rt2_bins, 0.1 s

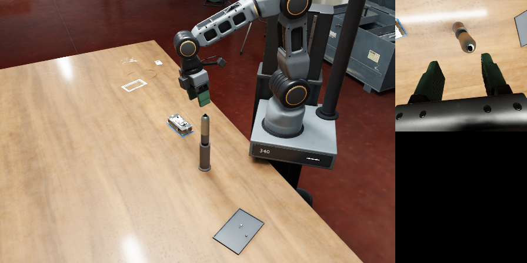R 231 -282 296, -1 21 -98, 69 70 15, 56. Base. Camera 1202 -32 934, -76 -20 -61, -25 97 0

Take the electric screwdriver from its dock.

0 132 134 123 125 139 124 102 128 128 128
